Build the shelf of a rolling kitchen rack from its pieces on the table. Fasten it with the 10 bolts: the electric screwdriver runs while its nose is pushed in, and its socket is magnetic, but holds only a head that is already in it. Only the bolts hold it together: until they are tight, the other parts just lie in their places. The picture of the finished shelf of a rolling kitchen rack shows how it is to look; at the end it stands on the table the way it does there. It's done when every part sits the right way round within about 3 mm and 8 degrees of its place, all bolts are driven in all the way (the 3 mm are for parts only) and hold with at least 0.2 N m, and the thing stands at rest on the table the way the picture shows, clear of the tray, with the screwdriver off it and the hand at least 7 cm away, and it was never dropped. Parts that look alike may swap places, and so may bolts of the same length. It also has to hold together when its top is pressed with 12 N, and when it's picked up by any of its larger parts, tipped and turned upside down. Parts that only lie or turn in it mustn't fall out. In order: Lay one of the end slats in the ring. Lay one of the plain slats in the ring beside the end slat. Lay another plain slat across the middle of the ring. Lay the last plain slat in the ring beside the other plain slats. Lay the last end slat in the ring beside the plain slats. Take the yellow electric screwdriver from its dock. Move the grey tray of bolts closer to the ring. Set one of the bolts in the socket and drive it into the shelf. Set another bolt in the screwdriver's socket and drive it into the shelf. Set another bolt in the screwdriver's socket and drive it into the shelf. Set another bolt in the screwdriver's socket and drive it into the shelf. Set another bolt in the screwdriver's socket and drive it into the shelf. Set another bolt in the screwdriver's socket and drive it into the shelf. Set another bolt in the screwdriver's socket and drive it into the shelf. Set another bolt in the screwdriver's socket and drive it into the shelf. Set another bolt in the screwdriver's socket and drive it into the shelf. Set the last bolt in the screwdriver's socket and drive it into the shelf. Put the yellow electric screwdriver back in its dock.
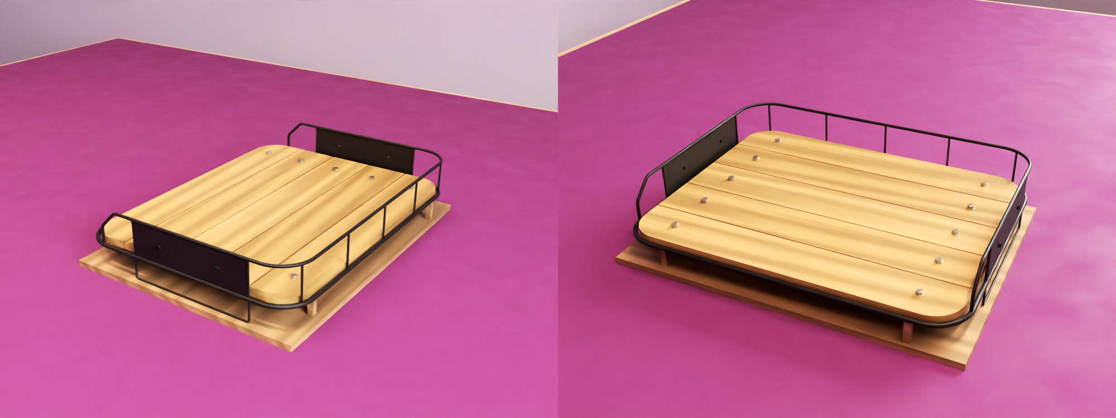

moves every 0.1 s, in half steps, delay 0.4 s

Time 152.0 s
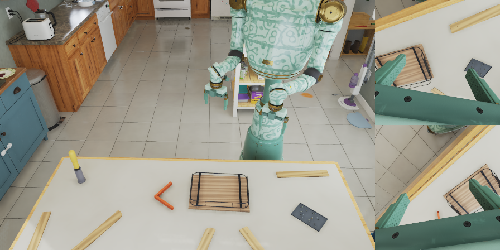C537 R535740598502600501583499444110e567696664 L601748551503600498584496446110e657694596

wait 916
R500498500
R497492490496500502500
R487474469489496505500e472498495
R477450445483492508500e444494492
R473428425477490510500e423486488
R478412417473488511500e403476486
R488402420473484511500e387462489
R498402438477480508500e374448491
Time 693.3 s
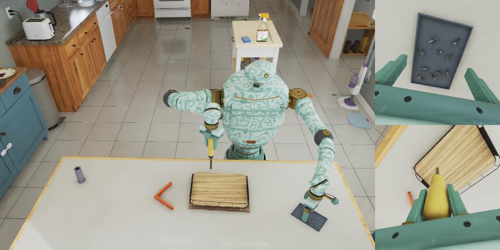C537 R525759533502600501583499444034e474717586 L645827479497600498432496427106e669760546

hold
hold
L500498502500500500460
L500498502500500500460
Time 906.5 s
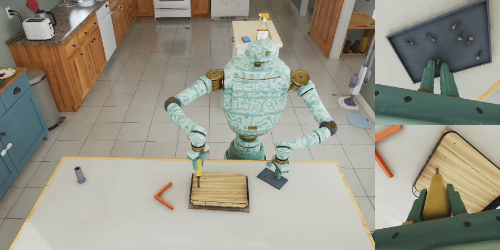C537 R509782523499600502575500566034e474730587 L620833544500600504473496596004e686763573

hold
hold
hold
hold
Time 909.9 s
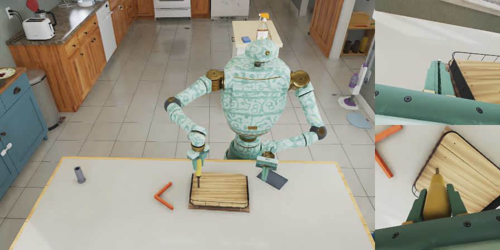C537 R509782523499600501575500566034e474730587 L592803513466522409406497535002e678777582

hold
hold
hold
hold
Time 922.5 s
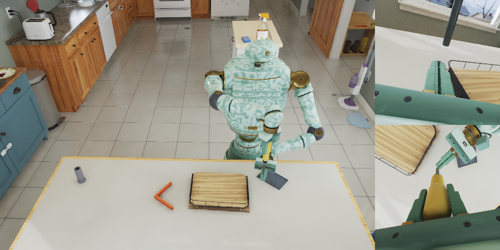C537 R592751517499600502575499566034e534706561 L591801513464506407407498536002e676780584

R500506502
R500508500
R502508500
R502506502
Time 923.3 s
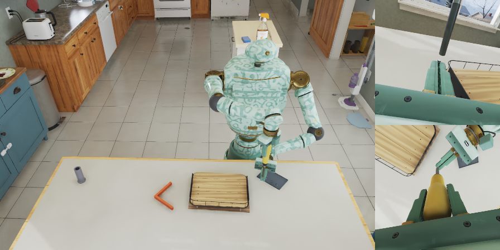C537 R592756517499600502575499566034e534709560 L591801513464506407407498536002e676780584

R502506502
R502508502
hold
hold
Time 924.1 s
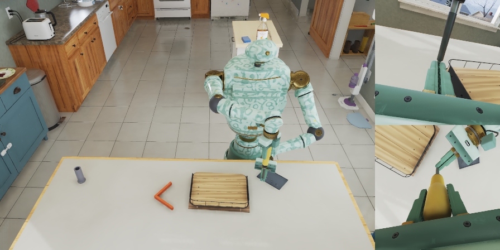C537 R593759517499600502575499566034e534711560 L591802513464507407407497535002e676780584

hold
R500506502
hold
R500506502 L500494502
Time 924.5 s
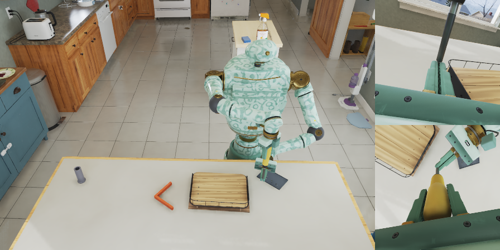C537 R593759517499600502575499566034e533711560 L591802513464506407407497536002e676780584

hold
hold
R500506502
R500504502
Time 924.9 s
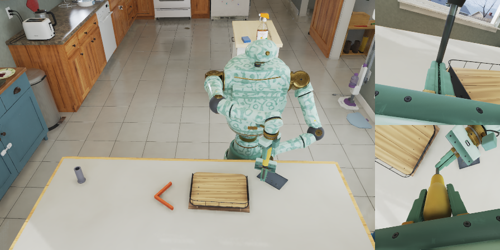C537 R593760517499600502575499566034e534711560 L591802513464506407407497536001e676780584

R500498502 L500494500498500500504
R500496502 L500494500
L500496502
hold
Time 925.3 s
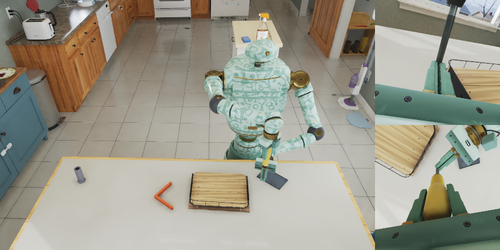C537 R593760517499600502575499566034e534711560 L591802513464506407407497536002e676780584

hold
hold
hold
hold
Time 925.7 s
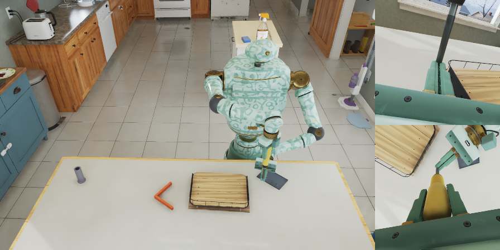C537 R593759517499600502575499566034e534711560 L591801513464506407407498536001e676780584

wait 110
L500496502498500500515
hold
L500498500
hold
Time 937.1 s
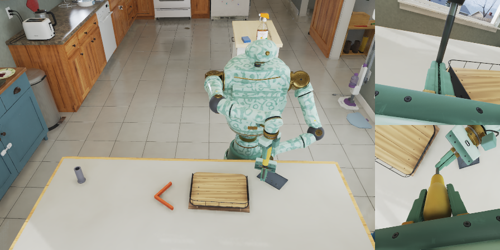C537 R593759517499600502575499566034e534711560 L591802513464506407407498536001e676780584

R500490502 L501500508
R500480502 L506500521502500500500
R488472503 L513506535511500493500
R461472508 L519518552527502475500e529490507
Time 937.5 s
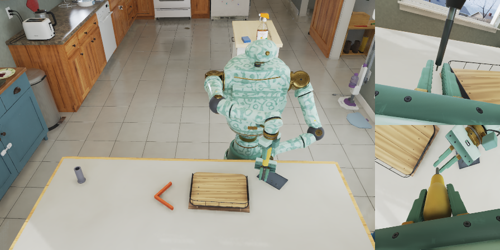C537 R593760517499600502575499566034e533711560 L591801512464505407407498536016e676780584

R432480513 L520530560544506458503
R412496519 L521538556558512447500
R403508523 L523544553566518442500
R401510524 L527544555568522442495e500464458
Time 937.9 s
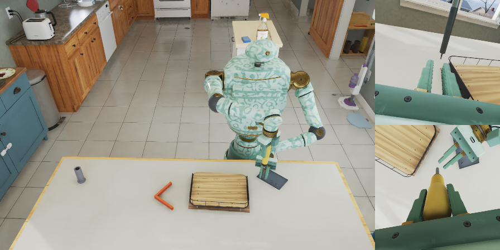C537 R591756517499600502575499566034e533710560 L593803518465513407407500536016e678780586

R399508524 L528542559570528447500
R397506524 L530538561573532451500
R395504522e416516540 L530534563575532455500
R397504524 L528530559572534463500
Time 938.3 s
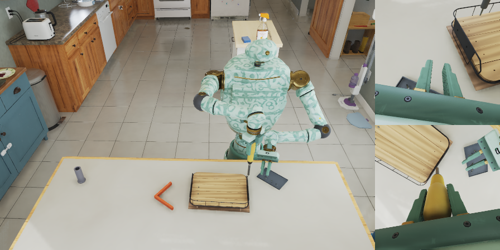C537 R574756521500600501575499566034e514709563 L597811529470557424413516547019e683775583

R399506524 L523526547561528472500
R399506522 L515522528540518484500
R399506522 L507516515519508494500
R399508524 L504508504506502497500
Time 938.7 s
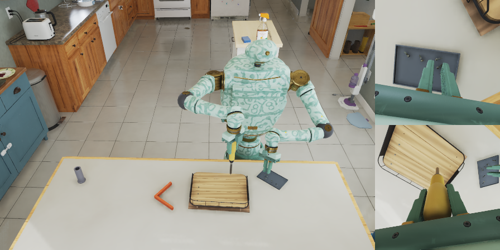C537 R552757525500600502575499566034e494711571 L603822543486595471433513573014e681767573

R407514525 L502502500502500498500
R417522524
R438530518
R469540507
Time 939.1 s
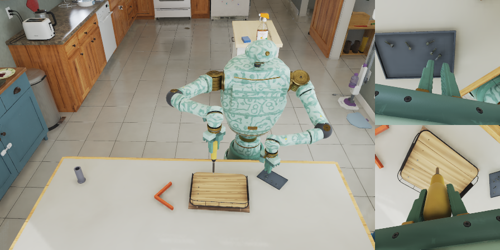C537 R527760531500600502575499566034e478714582 L607828551497600503446496584014e678764569

R490542499
R498534498
R500520500
hold
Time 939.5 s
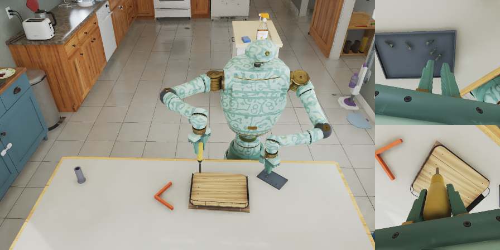C537 R511766535500600502575499566034e468719593 L607828551498600504446496584014e677764569

hold
hold
hold
hold
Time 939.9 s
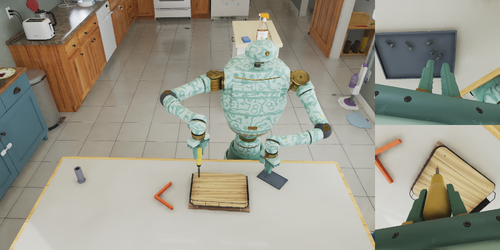C537 R510773534499600502575499566034e468723594 L607828551498600504446496584014e677764569

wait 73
R500500500
R500504500
R502508502
R502508502
R500508502
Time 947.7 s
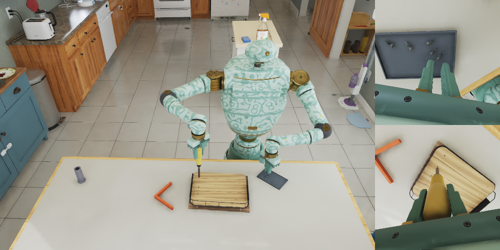C537 R510773534499600502575499566034e468723594 L607828551498600504446496584014e677764569

R500510502
R500510502
R502508502
R502508502
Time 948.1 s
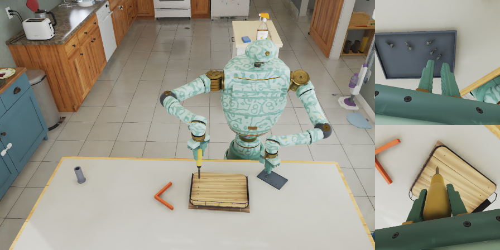C537 R510775534500600502575499566034e468724594 L607828551498600504446496584014e677764569

R500510502
R500510502
R502510502
R502508502
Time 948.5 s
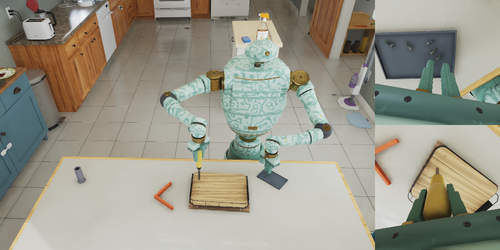C537 R510778534500600502575499566034e468725594 L607828551498600504446496584014e677764569

R500510502
R500510502
hold
hold
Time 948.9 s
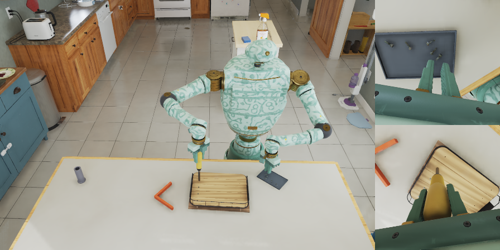C537 R510780534499600502575499566034e468726594 L607828551498600503446496584014e677764569

hold
hold
hold
hold
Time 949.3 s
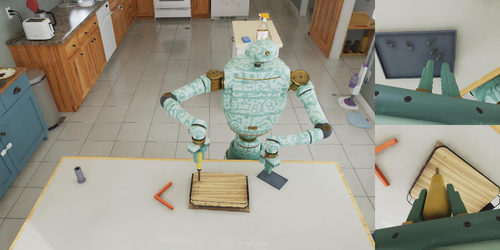C537 R510781534499600502575499566034e468726594 L607828551498600503446496584014e677764569

Re500512502
R500508502
R500510502
hold
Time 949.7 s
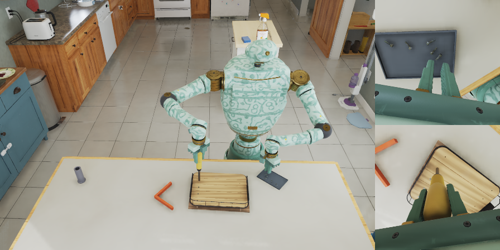C537 R510781534499600502575499566034e468726594 L607828551498600503446496584014e677764569

L500500500
L500506500500498500500
R500510502 L500512500500494500500
L500516500500494500500
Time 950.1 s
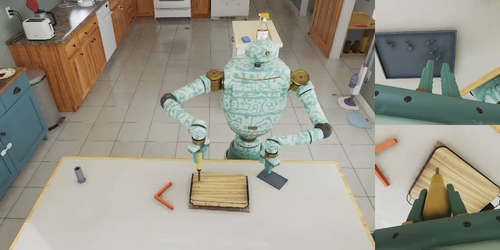C537 R510781535499600502575499566034e468728594 L607828551498600503446496584014e677764569

L500518500500496500500
L500516502
L498510502
L498504500
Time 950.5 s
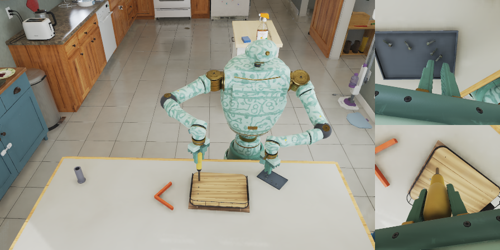C537 R510781535499600502575499566034e468728594 L607830551498600503444496583014e677765570

hold
R500510502
L500500500500500500497
L500500500500500500508
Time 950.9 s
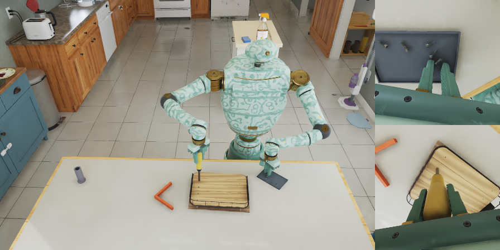C537 R510781535499600502575499566034e468728594 L607833551498600504443496582014e677766571

L500500500500500500508
L500500500500500500508
hold
L500500500500500500497
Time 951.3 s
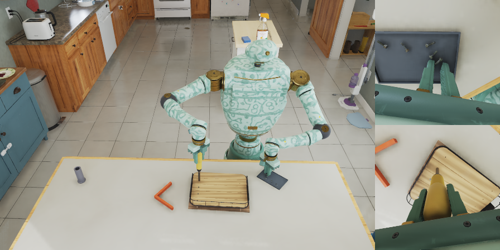C537 R510782535499600502575499566034e468728594 L607833551498600503443496582011e677766571

R500510502
L500500500500500500497
hold
hold
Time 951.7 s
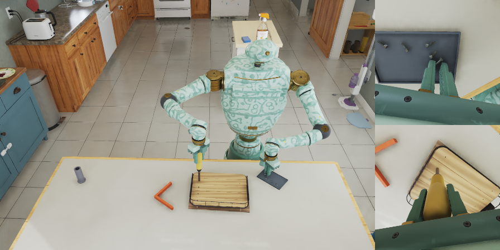C537 R510782535499600502575499566034e468728594 L607833551498600503443496582009e677766571

hold
hold
R500510502 L498500500500500500508
hold
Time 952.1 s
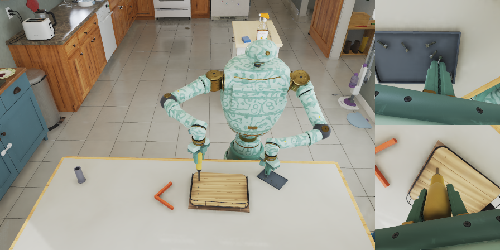C537 R510782535499600502575499566034e468728594 L607833551498600503443496582002e677766571

hold
hold
L500500500500500500508
hold
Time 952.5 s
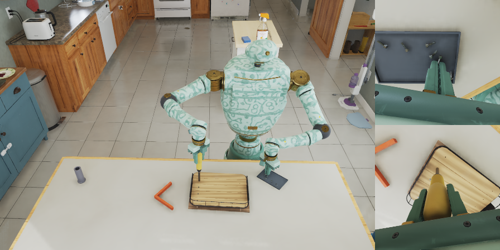C537 R510782535499600502575499566034e468728594 L607833551498600503443496582002e677766571

R500510502
hold
hold
hold
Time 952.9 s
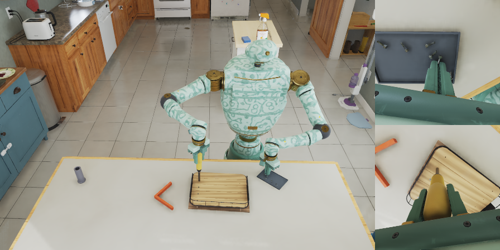C537 R510782535499600502575499566034e468728594 L607833551498600503443496582002e677766571

hold
L500500500500500500514
L500500500500500500505
hold
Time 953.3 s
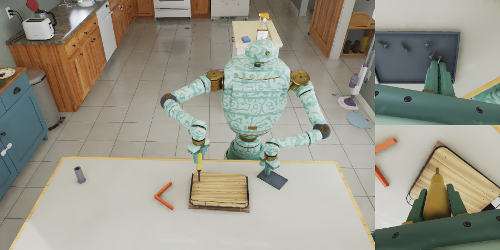C537 R510782535499600502575499566034e468728594 L607833551498600503443496582002e677766571

L498500498
L495500493
R502510500 L491500493
L491500493
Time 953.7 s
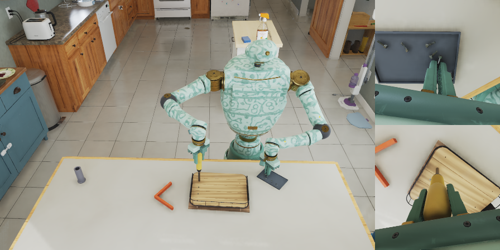C537 R510782535499600502575499566034e468728594 L607833551498600503443496582005e677766571

R500510502
R500510502
hold
hold
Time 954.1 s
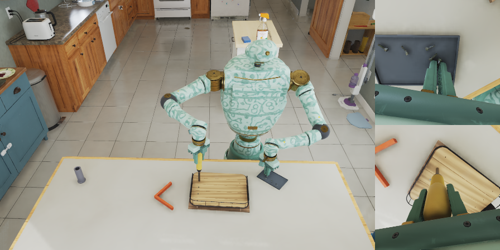C537 R510782534499600502575499566034e468728594 L606833550498600504443496582005e675766570

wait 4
L500500498500500500497
hold
L498498500
L498492500
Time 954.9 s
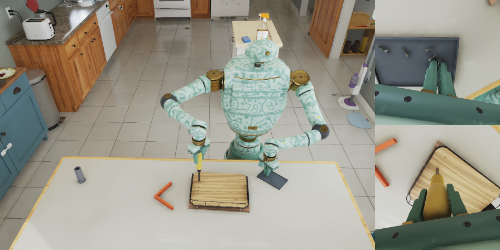C537 R510782535499600502575499566034e468728594 L605833550498600503443496582005e675766570

L498482498
L500470498500500500504
L502464498
L500470498
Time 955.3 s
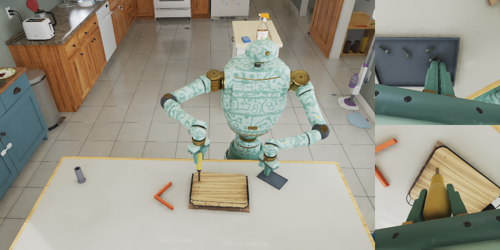C537 R510782535499600502575499566034e468728594 L605833549498600503443496582002e675766570

L498480500
L498490500
L500496500
hold
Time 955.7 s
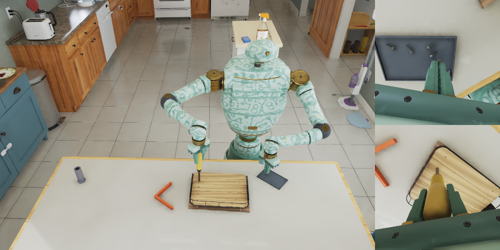C537 R510782535499600502575499566034e468728594 L605828549497600503443496582002e676763568

hold
hold
hold
hold
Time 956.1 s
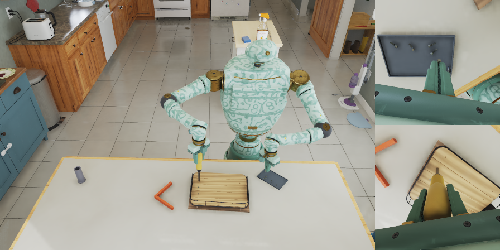C537 R510782535499600502575499566034e468728594 L605824549498600503443496582002e676762567

hold
L497498494494496501500
L494496483485492505500e505508511
L487490469469486513500
L481484452452478521500
L476478439441474528500
L472472435436472536500
L472468437434472542500
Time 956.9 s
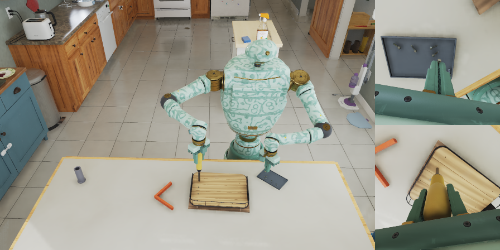C537 R510782535499600502575499566034e468728594 L605823548497600500441498581002e676762568

L474466439433474544500
L476464441433478548500
L476460443435482550500
L477460449439488550500
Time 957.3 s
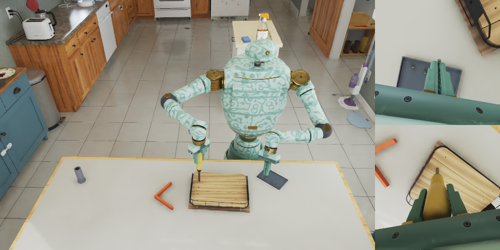C537 R510782535499600502575499566034e468728594 L601819536483591462427515567002e680768574

L476464457443492549500
L481474472456496538500
L490484483472500523500
L497490492485500513500
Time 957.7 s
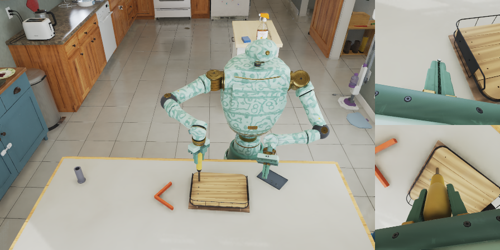C537 R510782535499600502575499566034e468728594 L595810521470553421411514544002e681776582

hold
hold
hold
hold
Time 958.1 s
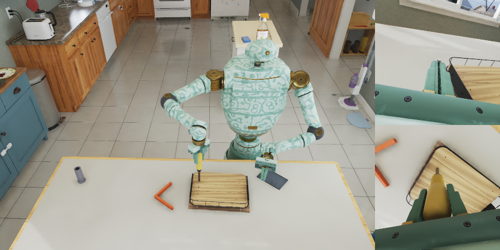C537 R510782535499600502575499566034e468728594 L591802513464511407407500536002e676781586

hold
L498500500
hold
hold
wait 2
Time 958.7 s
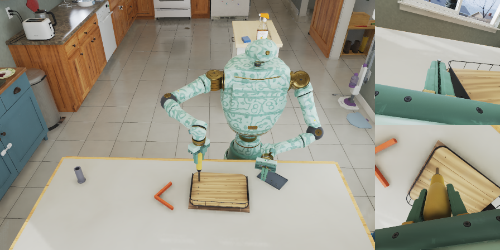C537 R510782535499600502575500566034e468728594 L591801513464506407407498536002e676781587

R500502502
R502494502
R502480502500500500500
R500466502
R498438502
R498422500
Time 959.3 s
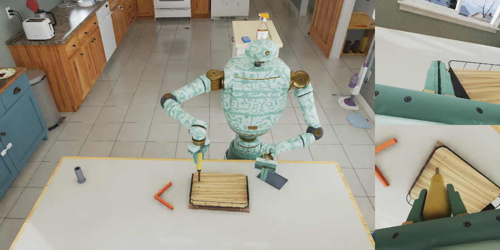C537 R510782535499600502575499566034e468728594 L591801513464506407407498536002e676782587

R502412500
R510404501
R534412497
R563432490
